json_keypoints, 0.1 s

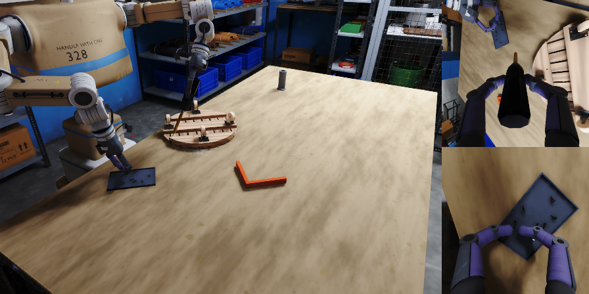R 422 -208 22, 4 22 -97, 98 -18 0, 8, tips 0 -12 130, 0 12 131. L 493 69 202, 6 -57 -82, -43 73 -53, 26, tips 0 21 145, 0 -21 146. Base. Camera 1130 -748 606, -45 73 -51, 85 52 0
{"right": {"points": [417.5, -234.4, 139.0, 408.7, -205.6, 22.0, 436.2, -210.7, 22.0], "thumb": [0.0, -12.3, 130.2], "index": [0.0, 12.3, 131.0]}, "left": {"points": [485.4, 137.2, 300.7, 483.1, 85.9, 189.9, 502.7, 52.7, 214.3], "thumb": [0.0, 21.0, 144.9], "index": [0.0, -21.3, 145.5]}, "base": [0.0, 0.0, 0.000]}

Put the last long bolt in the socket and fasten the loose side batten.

{"right": {"points": [417.4, -234.5, 139.1, 408.6, -205.7, 22.2, 436.0, -210.8, 22.2], "thumb": [0.0, -11.7, 130.2], "index": [0.0, 12.4, 130.9]}, "left": {"points": [499.3, 159.8, 322.2, 501.3, 117.8, 208.7, 511.5, 92.2, 222.6], "thumb": [0.0, -10.9, 128.0], "index": [0.0, 22.8, 118.5]}}
